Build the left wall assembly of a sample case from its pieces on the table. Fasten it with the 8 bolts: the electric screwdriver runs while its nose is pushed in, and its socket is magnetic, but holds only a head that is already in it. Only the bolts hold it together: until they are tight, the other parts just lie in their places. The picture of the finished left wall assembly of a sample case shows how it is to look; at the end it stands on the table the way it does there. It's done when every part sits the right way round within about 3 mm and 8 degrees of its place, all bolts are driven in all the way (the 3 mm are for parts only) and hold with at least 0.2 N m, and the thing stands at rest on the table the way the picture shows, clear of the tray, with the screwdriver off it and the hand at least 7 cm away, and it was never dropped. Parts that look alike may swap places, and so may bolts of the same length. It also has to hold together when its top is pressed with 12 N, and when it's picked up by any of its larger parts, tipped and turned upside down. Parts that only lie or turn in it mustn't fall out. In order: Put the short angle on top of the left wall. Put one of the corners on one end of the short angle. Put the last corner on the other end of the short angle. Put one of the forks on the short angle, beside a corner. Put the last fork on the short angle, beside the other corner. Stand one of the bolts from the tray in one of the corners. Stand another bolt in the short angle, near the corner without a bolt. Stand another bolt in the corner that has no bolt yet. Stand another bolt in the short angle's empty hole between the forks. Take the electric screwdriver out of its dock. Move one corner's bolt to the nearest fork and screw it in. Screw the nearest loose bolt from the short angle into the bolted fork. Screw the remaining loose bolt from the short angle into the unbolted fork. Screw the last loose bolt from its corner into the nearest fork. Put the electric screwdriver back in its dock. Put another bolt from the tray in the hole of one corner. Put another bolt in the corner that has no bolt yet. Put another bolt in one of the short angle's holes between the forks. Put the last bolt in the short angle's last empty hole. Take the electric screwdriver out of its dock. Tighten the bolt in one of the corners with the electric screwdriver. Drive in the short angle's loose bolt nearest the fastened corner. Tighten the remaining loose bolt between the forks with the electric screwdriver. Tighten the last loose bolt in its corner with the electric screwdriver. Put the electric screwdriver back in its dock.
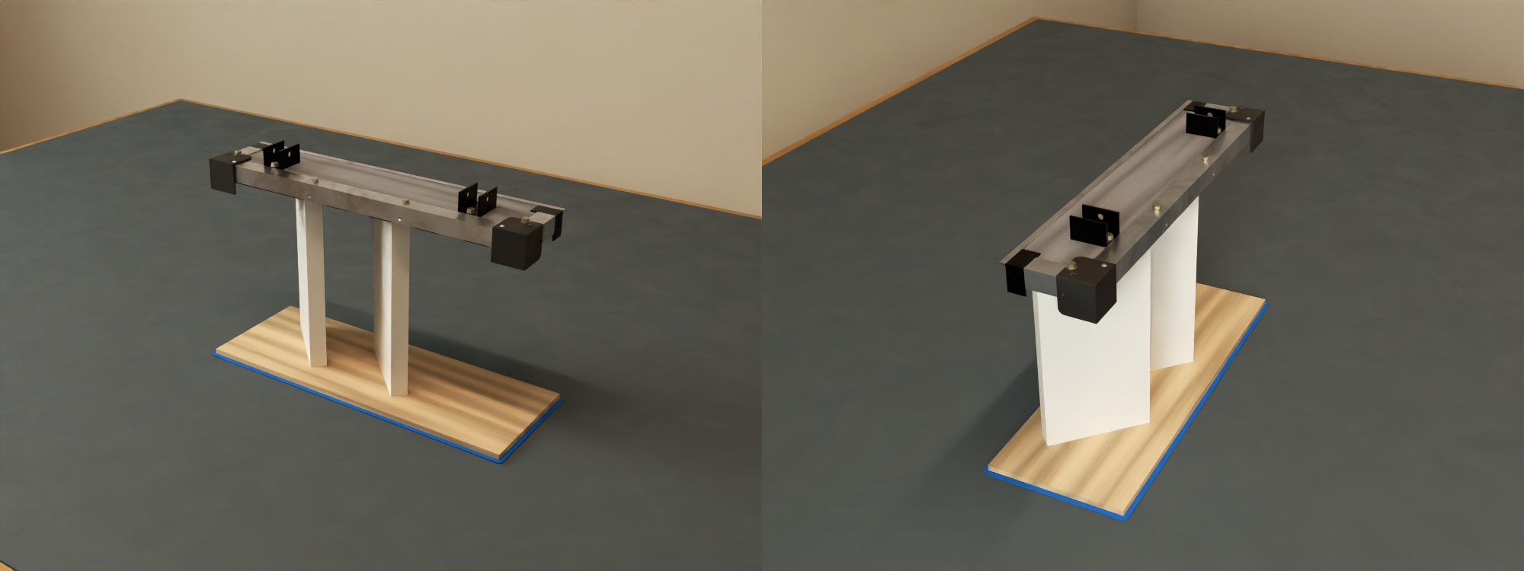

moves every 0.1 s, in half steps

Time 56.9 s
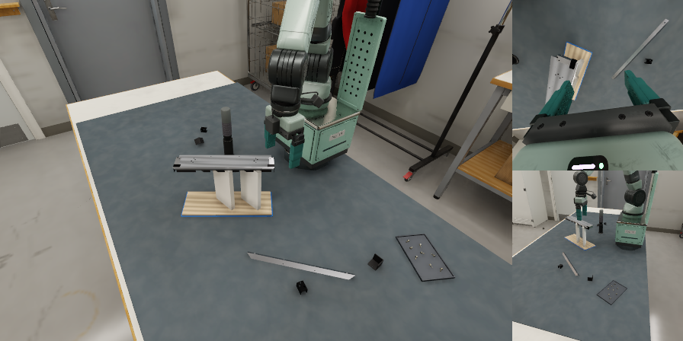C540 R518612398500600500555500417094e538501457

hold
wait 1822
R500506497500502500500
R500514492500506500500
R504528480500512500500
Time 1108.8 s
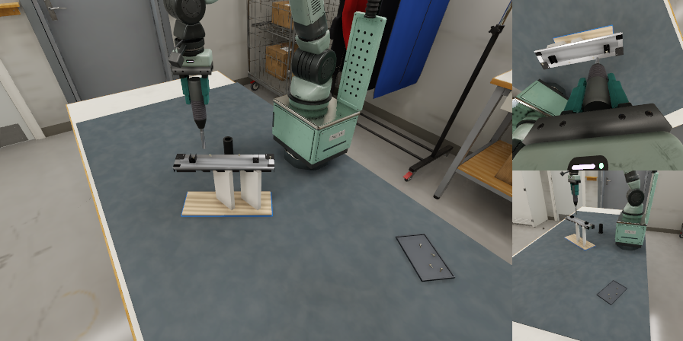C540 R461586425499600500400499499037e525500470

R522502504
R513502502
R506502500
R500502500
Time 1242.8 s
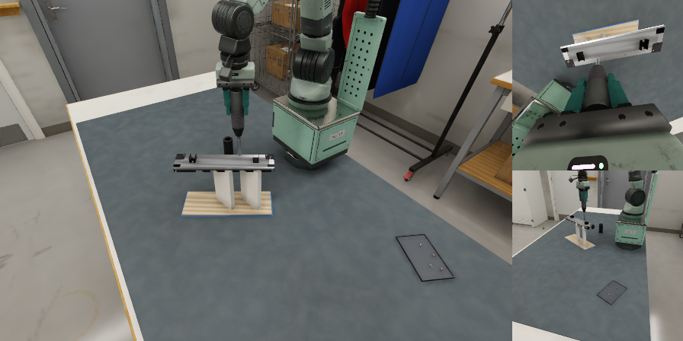C540 R488594424500600500400500499037e538495475

hold
hold
hold
hold
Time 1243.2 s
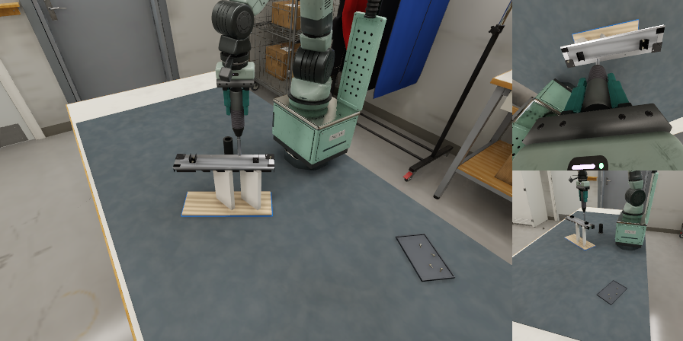C540 R488594424500600500400500499037e538495475

hold
hold
hold
hold
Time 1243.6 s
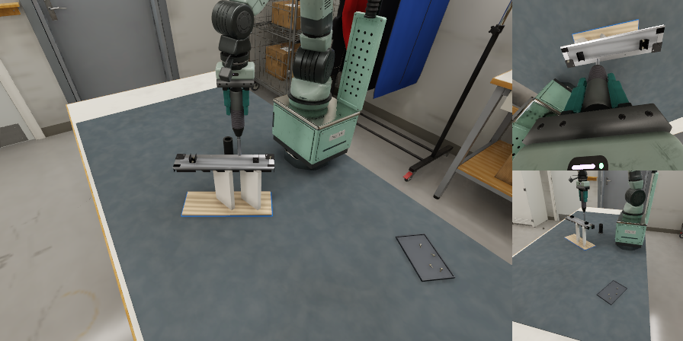C540 R488594424500600500400500499037e538495475

hold
hold
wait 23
R501498499
hold
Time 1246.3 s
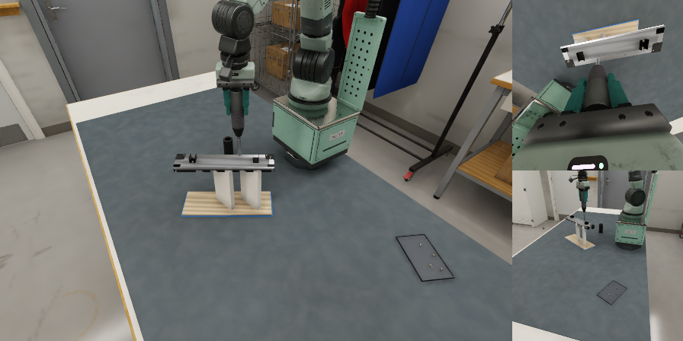C540 R488594424500600500400500499037e538495475

hold
R500498500
hold
hold
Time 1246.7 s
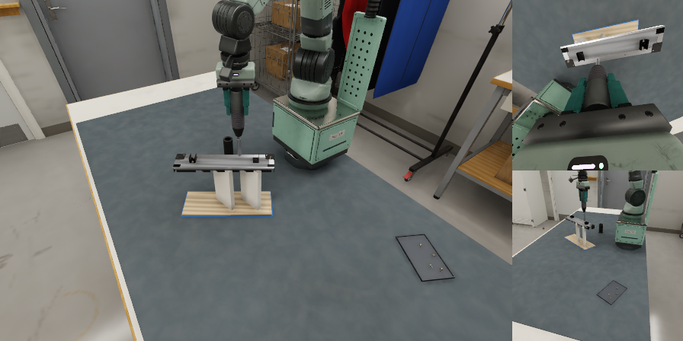C540 R488594424500600500400500499037e538495475

hold
hold
hold
hold
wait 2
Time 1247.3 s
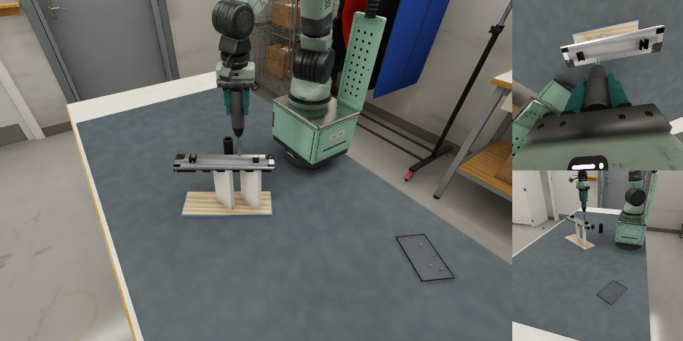C540 R488594424500600500400500499037e538495475

hold
hold
hold
hold
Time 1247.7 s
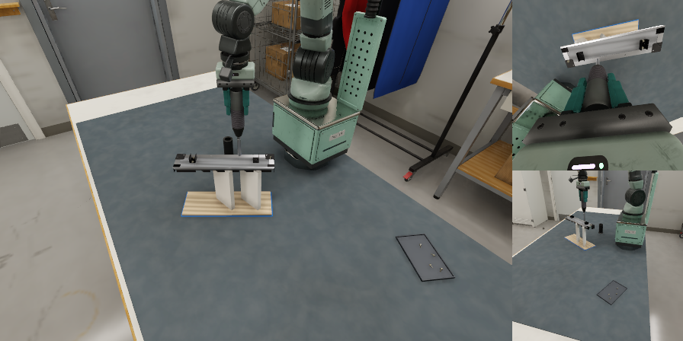C540 R488594424500600500400500499037e538495475

hold
hold
hold
hold
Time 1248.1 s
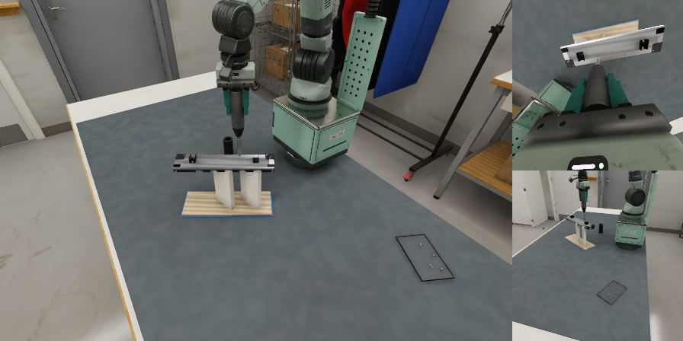C540 R488594424500600500400500499037e538495475

hold
hold
hold
hold
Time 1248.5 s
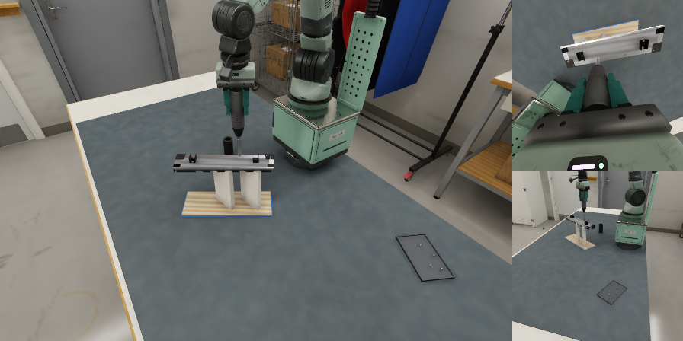C540 R488594424500600500400500499037e538495475

hold
hold
hold
hold
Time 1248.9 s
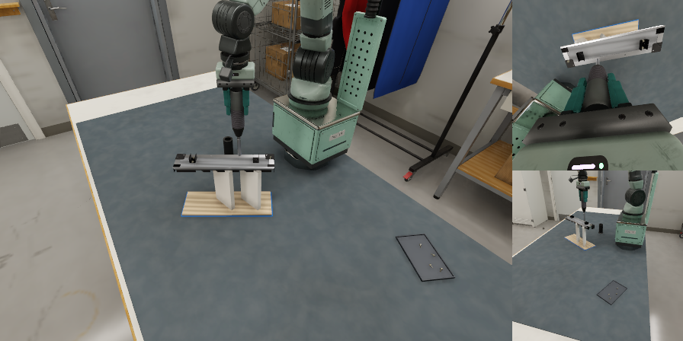C540 R488594424500600500400500499037e538495475

hold
hold
hold
hold
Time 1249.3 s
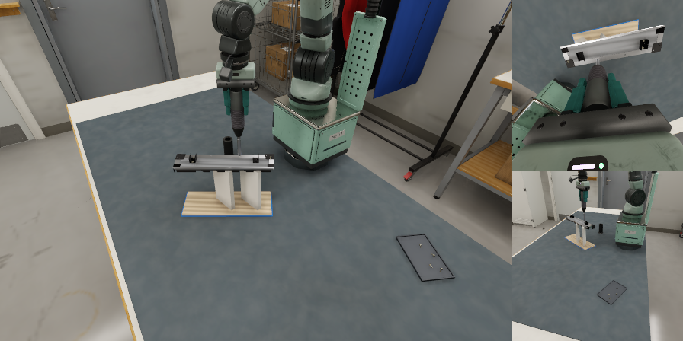C540 R488594424500600500400500499037e538495475

hold
hold
hold
hold
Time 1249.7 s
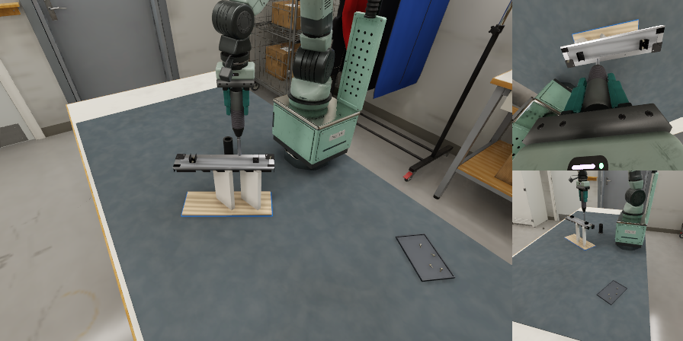C540 R488594424500600500400500499037e538495475

hold
hold
hold
hold
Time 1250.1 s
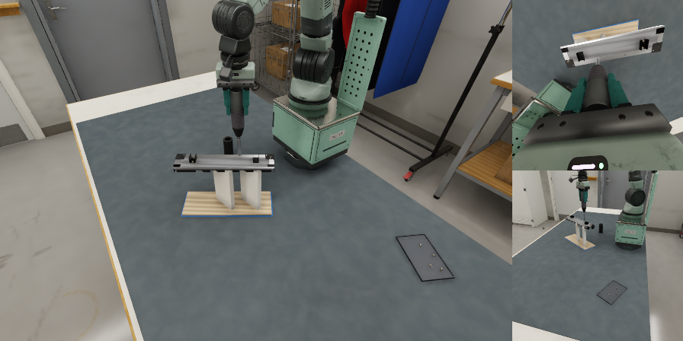C540 R488594424500600500400500499037e538495475

hold
hold
hold
hold
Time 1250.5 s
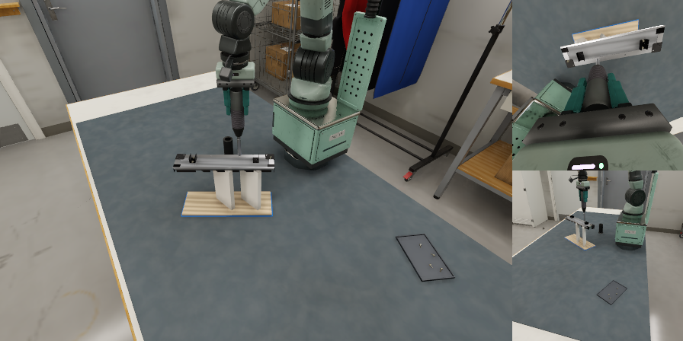C540 R488594424500600500400500499037e538495475

hold
hold
hold
hold
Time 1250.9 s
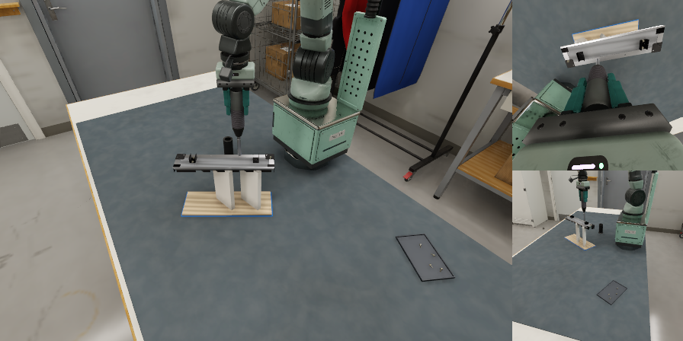C540 R488594424500600500400500499037e538495475

hold
hold
hold
hold
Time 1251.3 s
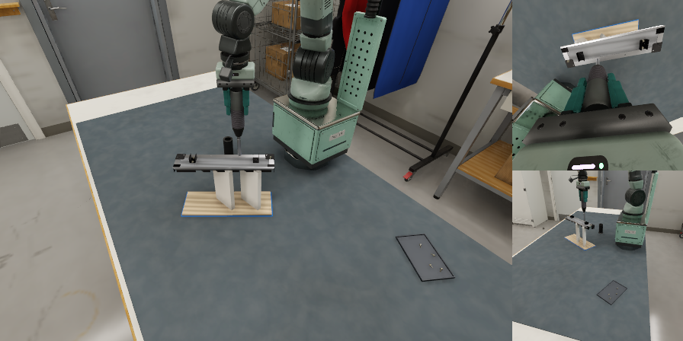C540 R488594424500600500400500499037e538495475

hold
hold
hold
hold
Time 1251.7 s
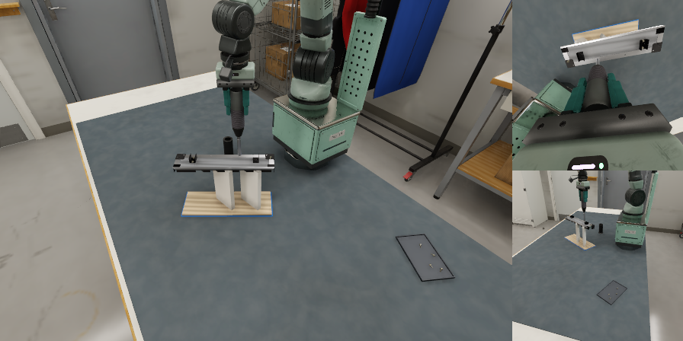C540 R488594424500600500400500499037e538495475

hold
hold
hold
hold
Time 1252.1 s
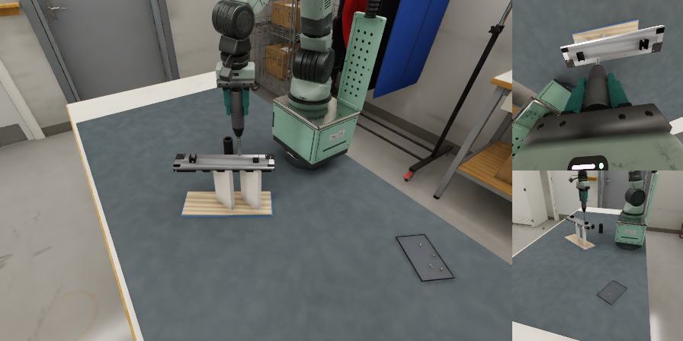C540 R488594424500600500400500499037e538495475

hold
hold
hold
hold
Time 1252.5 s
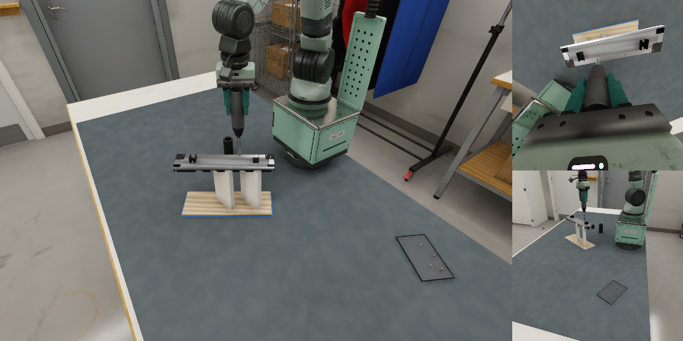C540 R488594424500600500400500499037e538495475

hold
hold
hold
hold
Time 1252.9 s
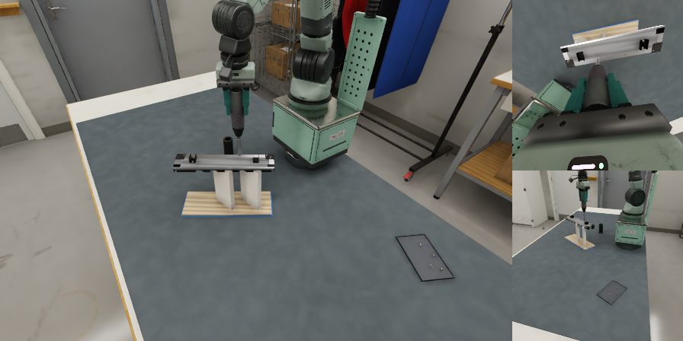C540 R488594424500600500400500499037e538495475

hold
hold
hold
hold
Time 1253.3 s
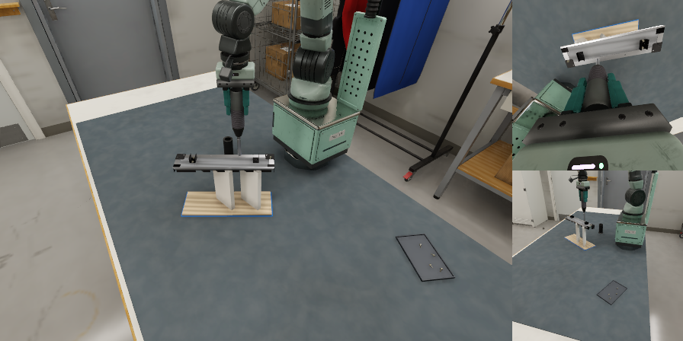C540 R488594424500600500400500499037e538495475

hold
hold
hold
hold
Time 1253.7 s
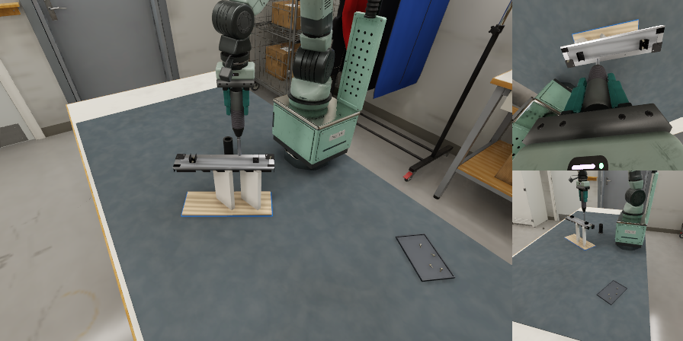C540 R488594424500600500400500499037e538495475

hold
hold
hold
hold
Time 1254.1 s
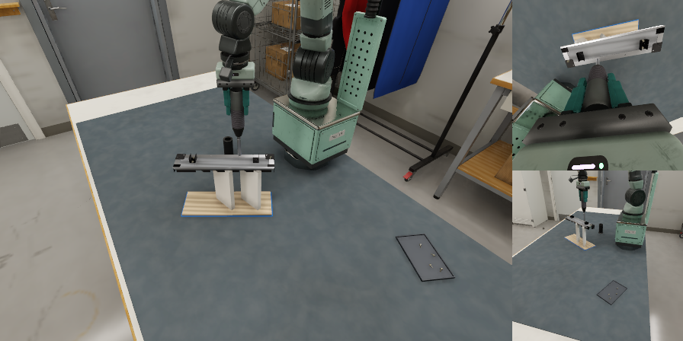C540 R488594424500600500400500499037e538495475

hold
hold
hold
hold
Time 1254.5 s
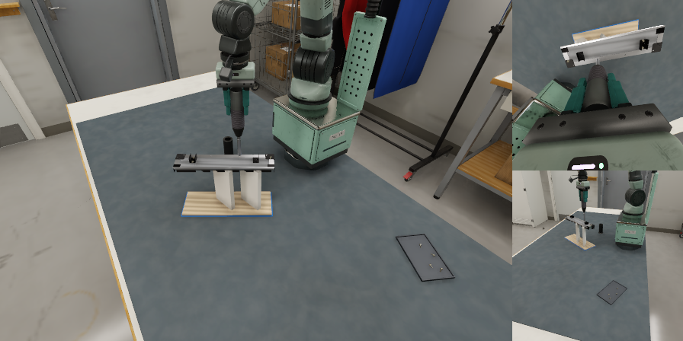C540 R488594424500600500400500499037e538495475

hold
hold
hold
hold
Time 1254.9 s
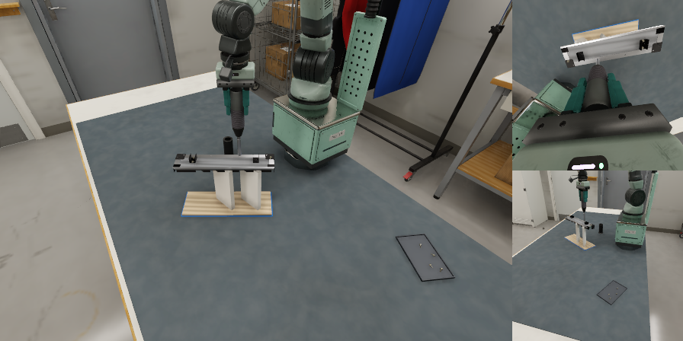C540 R488594424500600500400500499037e538495475

hold
hold
hold
hold
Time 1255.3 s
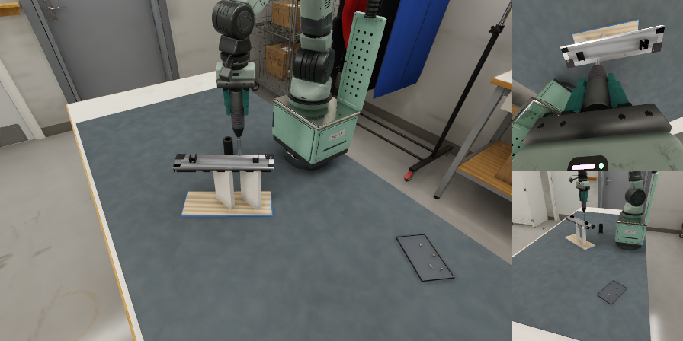C540 R488594424500600500400500499037e538495475

hold
hold
hold
hold
hold
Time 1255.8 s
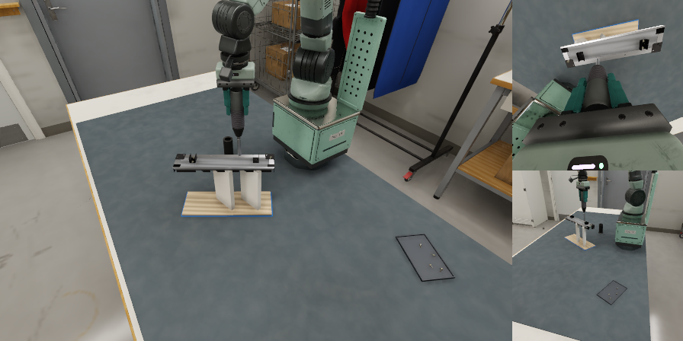C540 R488594424500600500400500499037e538495475

hold
hold
hold
hold
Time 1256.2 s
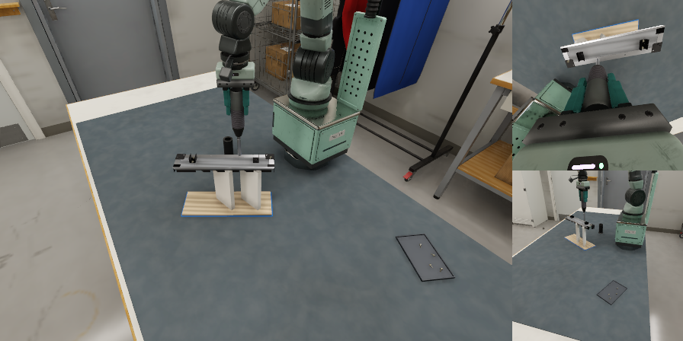C540 R488594424500600500400500499037e538495475

hold
hold
hold
hold
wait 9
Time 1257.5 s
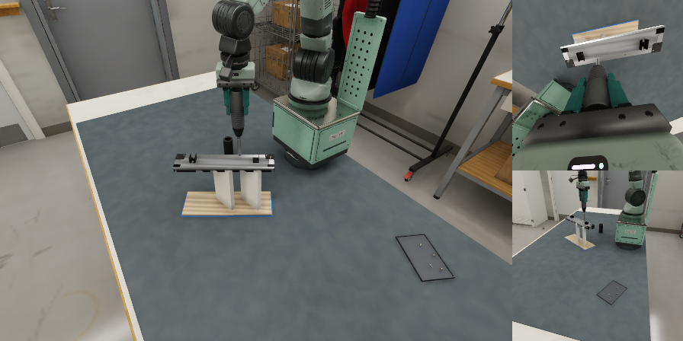C540 R488594424500600500400500499037e538495475

hold
hold
hold
hold
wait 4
